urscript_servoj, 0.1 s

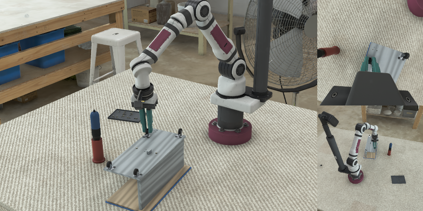R joints 14 30 97 -27 72 128, 367 -117 150, -16 -7 -99, -37 93 -1, 9. Camera 1475 824 887, -71 -57 -41, -61 79 -3
servoj([0.2450, 0.5251, 1.6928, -0.4642, 1.2547, 2.2346])
rq_move(225)

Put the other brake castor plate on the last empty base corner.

servoj([0.2492, 0.5083, 1.6968, -0.4670, 1.2717, 2.2392])
rq_move(255)
